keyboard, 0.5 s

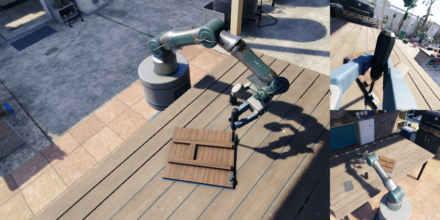R 168 844 704, -86 29 -41, -43 0 90, 29. Base. Camera 1770, -11 72 69, 99 15 0

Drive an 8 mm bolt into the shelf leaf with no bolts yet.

> d1 f7 x29
